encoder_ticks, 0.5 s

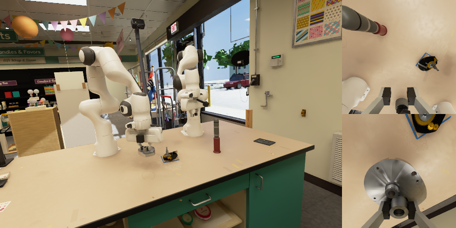R joints 4 4 20 148 -4 28 -112, 468 -179 897, -1 -1 -100, 66 75 -1, 27. L joints 30 -24 0 157 -1 46 51, 388 173 1013, 3 0 -100, 35 -94 1, 26. Camera 1318 -375 1227, -91 38 -18, 40 91 -7
2091,2097,2273,3729,2003,2371,778,27,2385,1772,2050,3832,2038,2572,2630,26

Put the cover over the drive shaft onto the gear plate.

2195,2075,2338,3715,2026,2407,1243,0,2345,1683,2000,3826,2016,2682,2557,26
